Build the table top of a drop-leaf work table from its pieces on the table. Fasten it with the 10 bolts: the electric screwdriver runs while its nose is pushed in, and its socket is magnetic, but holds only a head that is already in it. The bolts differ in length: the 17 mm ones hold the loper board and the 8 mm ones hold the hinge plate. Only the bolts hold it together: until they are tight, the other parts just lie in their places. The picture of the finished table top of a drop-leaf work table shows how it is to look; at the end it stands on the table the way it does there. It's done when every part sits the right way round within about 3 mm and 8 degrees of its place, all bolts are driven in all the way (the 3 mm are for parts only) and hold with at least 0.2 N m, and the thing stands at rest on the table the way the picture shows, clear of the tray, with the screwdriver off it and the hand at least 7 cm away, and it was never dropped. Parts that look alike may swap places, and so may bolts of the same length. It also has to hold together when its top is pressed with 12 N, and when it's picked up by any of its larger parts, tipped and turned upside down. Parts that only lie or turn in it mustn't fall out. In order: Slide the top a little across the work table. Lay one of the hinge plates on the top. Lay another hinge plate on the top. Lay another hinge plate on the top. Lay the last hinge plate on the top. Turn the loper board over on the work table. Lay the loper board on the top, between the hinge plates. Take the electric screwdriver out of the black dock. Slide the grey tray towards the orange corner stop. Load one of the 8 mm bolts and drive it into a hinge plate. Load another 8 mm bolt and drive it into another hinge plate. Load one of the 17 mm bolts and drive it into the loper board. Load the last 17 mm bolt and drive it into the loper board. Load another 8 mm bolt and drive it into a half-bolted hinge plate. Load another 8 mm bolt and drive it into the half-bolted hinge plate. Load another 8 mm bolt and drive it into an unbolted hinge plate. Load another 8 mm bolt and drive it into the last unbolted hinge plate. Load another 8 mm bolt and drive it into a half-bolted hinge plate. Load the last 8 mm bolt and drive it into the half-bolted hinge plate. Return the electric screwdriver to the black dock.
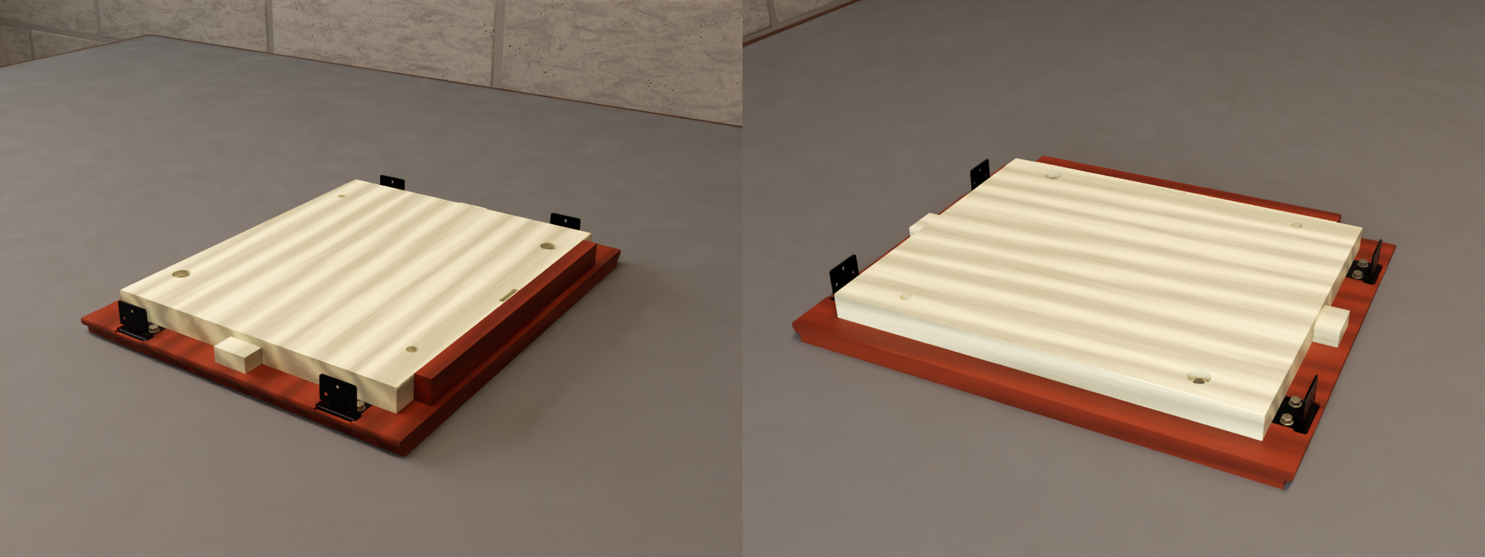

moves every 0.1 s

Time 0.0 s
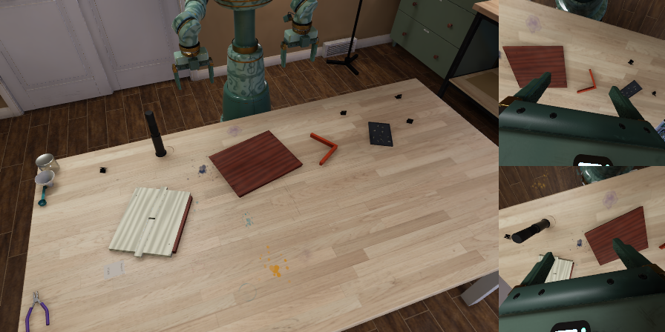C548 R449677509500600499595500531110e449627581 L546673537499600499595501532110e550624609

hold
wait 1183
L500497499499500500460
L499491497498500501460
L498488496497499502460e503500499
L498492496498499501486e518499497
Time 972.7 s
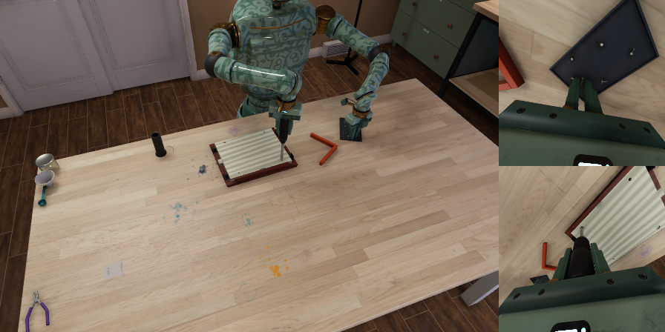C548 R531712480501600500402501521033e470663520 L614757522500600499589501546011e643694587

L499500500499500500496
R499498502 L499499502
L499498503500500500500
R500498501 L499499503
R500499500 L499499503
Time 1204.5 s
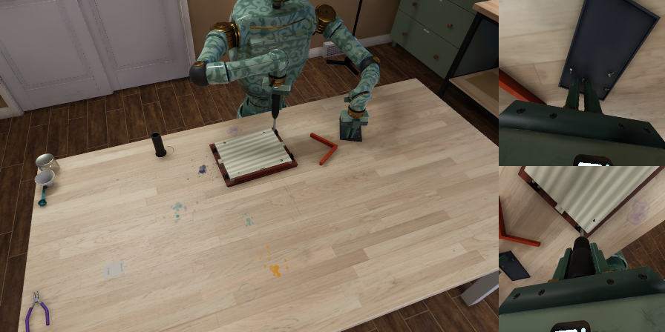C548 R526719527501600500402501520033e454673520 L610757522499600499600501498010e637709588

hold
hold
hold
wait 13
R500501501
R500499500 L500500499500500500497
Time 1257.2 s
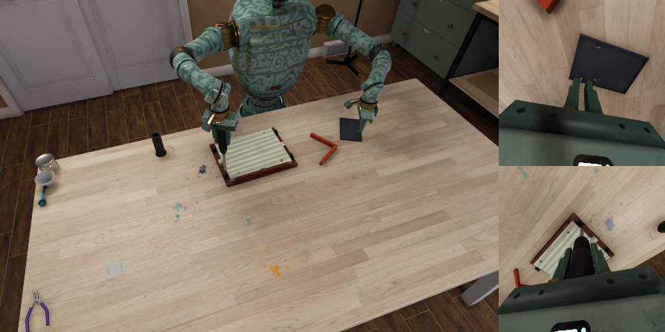C548 R475710465501600501402500521033e437661527 L619746522501600499510501599011e644694590

hold
hold
hold
hold
hold
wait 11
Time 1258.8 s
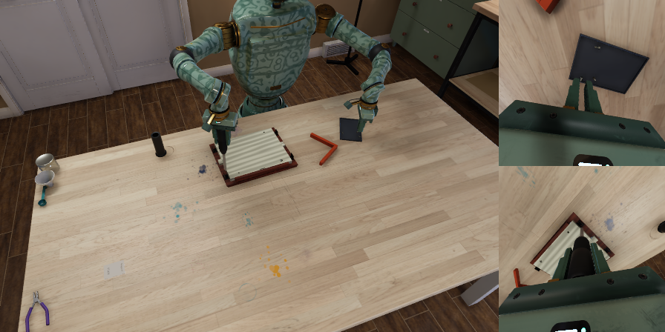C548 R475710465501600501402500521033e437661527 L619746522501600499510501599011e644694590

hold
hold
hold
hold
hold
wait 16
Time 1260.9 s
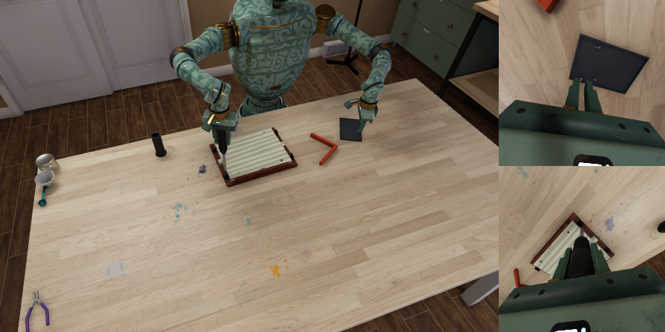C548 R475710465501600501402500521033e437661527 L619746522501600499510501599011e644694590

hold
hold
hold
hold
hold
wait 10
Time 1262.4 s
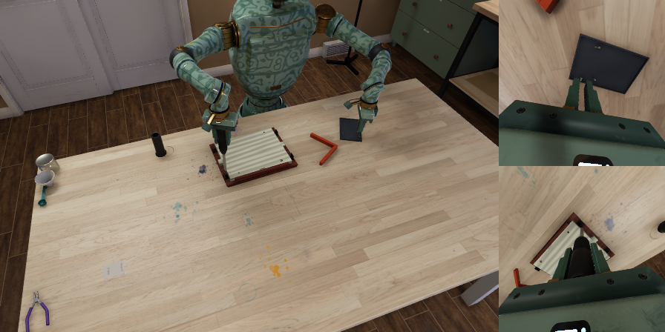C548 R475710465501600501402500521033e437661527 L619746522501600499510501599011e644694590

hold
hold
hold
hold
hold
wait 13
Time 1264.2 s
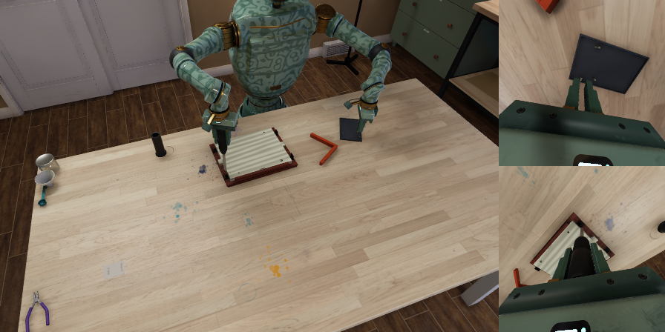C548 R475710465501600501402500521033e437661527 L619746522501600499510501599011e644694590

hold
hold
hold
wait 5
R500501501 L500503501
R500504501 L500507501500499500500
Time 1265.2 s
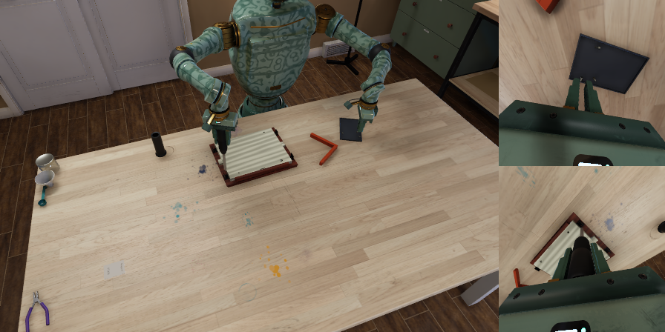C548 R475710465501600501402500521033e437662527 L619747522501600499510501599011e644694590

R500507500 L500512500500498500500
R501510499 L500516500500497500500
R501510499 L500517501500497500500
R500507499 L500513502
R500504500 L500509502
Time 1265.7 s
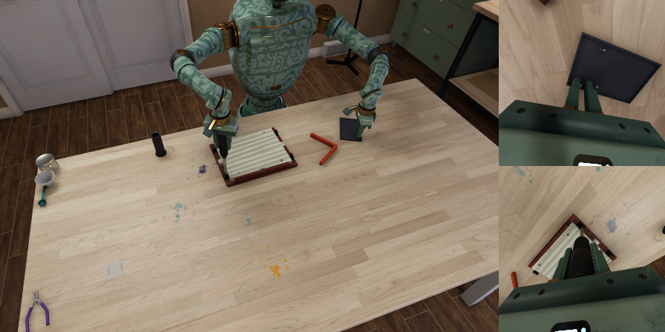C548 R475715464501600501402500521033e437664527 L619754522501600499506501600011e643698590

R500502501 L500506501
R500501501 L500503500
L500501500
L500501501
R500499500 L500501501
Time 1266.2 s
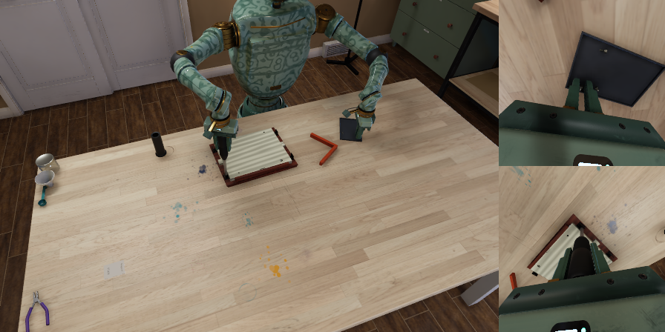C548 R475717464501600501402500521033e437665527 L619757522501600499506501600011e643699590

R500499501
L500500501500500500489
hold
R499498501
R499499501
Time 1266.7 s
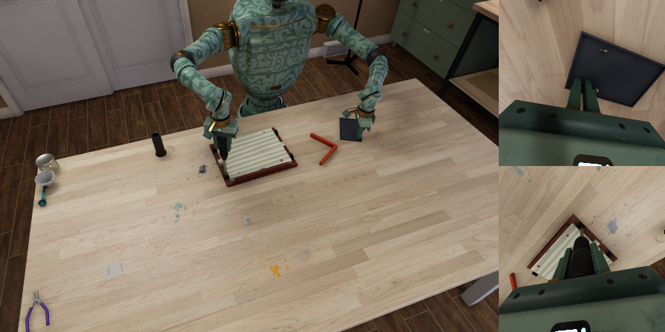C548 R475717464501600501402500521033e437665527 L619757523501600499506501600006e643699590

R500500501
hold
R501500501
hold
hold
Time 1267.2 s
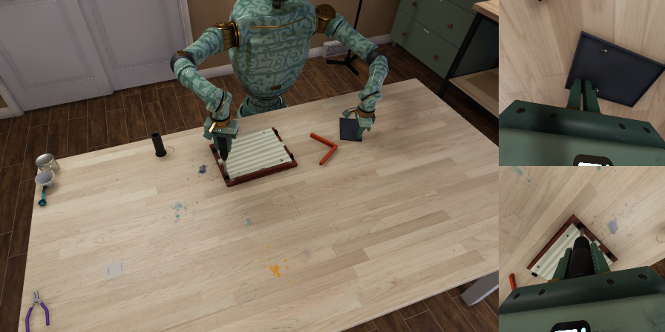C548 R475718465500600501402500521033e437666527 L619757523501600499506501600006e643699590

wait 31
R500500500
R500503500
R500505500
hold
hold
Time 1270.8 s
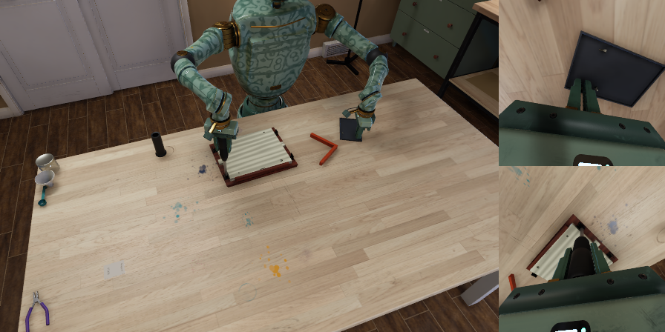C548 R475718464500600501402500521033e437666526 L619757523501600499506501600006e643699590

R500503501
hold
hold
R499504501
R499504500
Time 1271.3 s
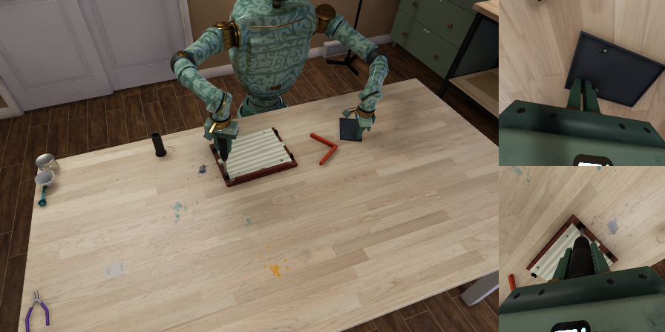C548 R475718465500600501402500521033e437666527 L619757523501600499506501600006e643700590

hold
R500503500
hold
hold
hold
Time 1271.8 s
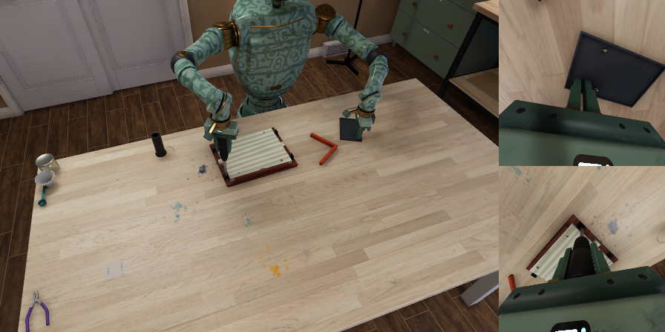C548 R475719464500600501402500521033e437666527 L619757523501600499506501600006e643700590

hold
hold
R500503501
hold
R500504501
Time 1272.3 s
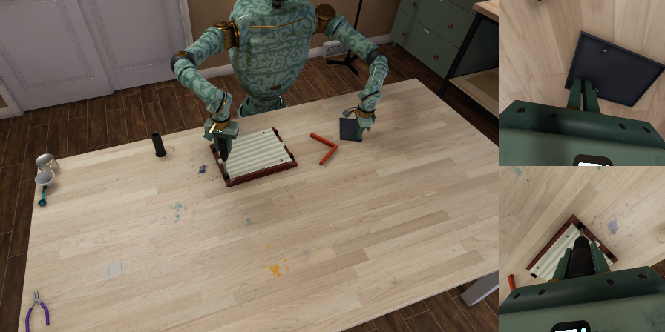C548 R475719465500600501402500521033e437666527 L619757523501600499506501600006e643700590

hold
hold
hold
hold
R500504500
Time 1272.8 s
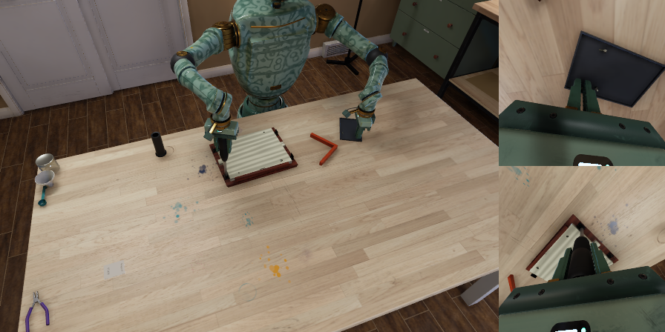C548 R475719465500600500402500521033e437666527 L619757523501600499506501600006e643700590

L499499500
hold
L496499501
L494499502
L492499502
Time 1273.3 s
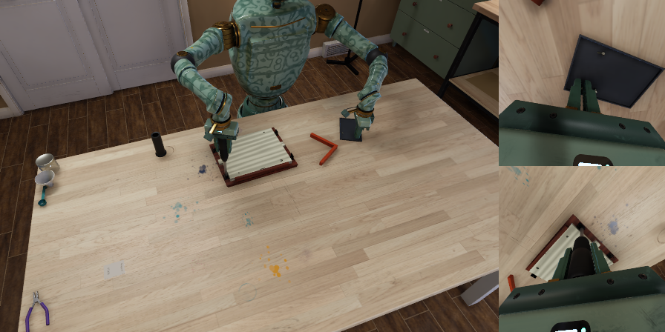C548 R475719464500600501402500521033e437666526 L618757523501600499506501600006e643699590

R500504501 L491499503
L492499503
L494500502500500500514
L497500501500500500504
hold
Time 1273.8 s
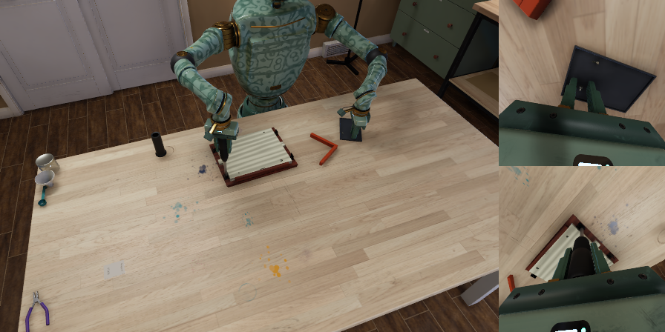C548 R475719465500600500402500521033e437666527 L614757524501600499506501600010e643700590

hold
hold
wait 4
L502500500
L504500500
L507500500
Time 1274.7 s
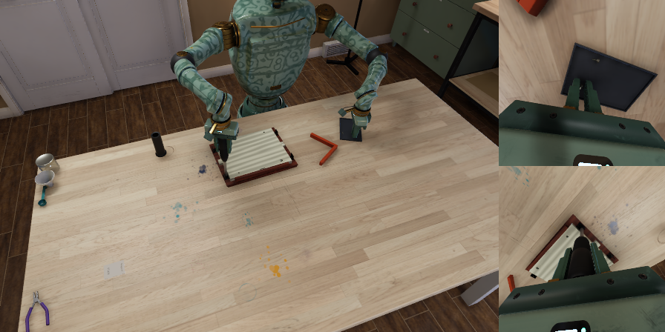C548 R475719465500600500402500521033e437666527 L615757524501600499506501600010e643699590

L510499499
L510499499
L507499500
L504500500
hold
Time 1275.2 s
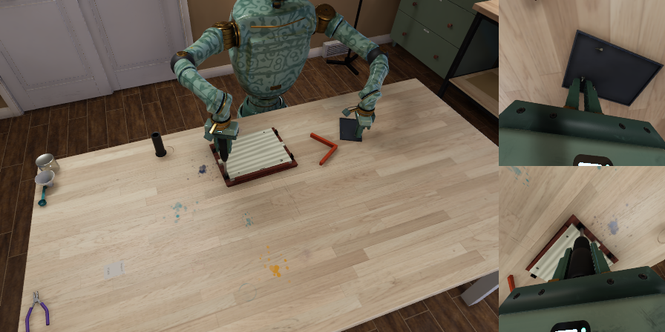C548 R475719465500600500402500521033e437666527 L619757524501600499506501600010e644699591

hold
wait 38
R499502500
R499501500
R500497500 L500500500500499501497
R500491501 L501499500500499501504
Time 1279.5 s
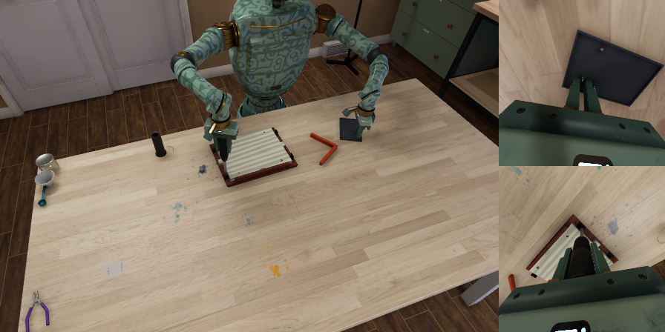C548 R475718464500600501402500521033e437666527 L619757524500600499506501600004e644699591

R500484501 L500499500500500500500
R500475501 L498499501
R500477502 L497500502
R500483501 L497501501
R500489500
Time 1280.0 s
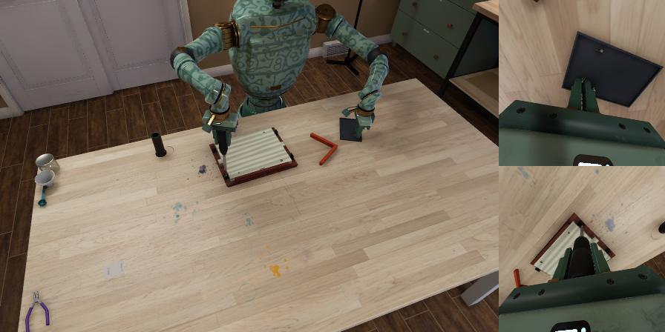C548 R475710465501600501402500521033e438662527 L618757524500600499505501600004e644699591

L500501500
L501501501
hold
hold
hold
L500500501500500500495
